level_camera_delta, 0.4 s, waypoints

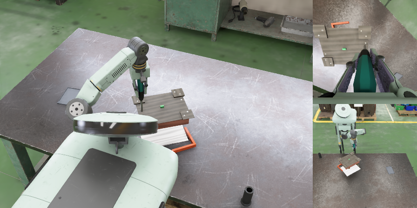R -87 1106 1255, 0 100 0, -97 0 -24, 27. Base. Camera 1448, -1 69 73, 100 1 0

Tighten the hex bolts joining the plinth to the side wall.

R500504500500558500473 B500500500
